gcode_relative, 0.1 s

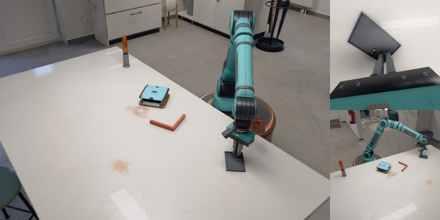R 380 739 781, 0 0 -100, 51 -86 0, 8. Base. Camera 948 1628 1691, -22 -79 -57, -96 27 0

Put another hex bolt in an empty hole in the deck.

G91 G1 X0.0 Y-1.9 Z7.7 A-0.2 B0.1 C-0.5 S0.4
